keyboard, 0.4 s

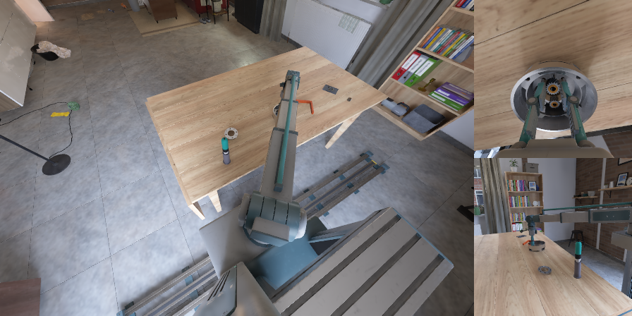R 324 774 887, 0 100 0, 96 0 26, 26. Base. Camera 844, 0 85 52, 100 0 0

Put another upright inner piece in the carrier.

> f2 w1 k1 x11
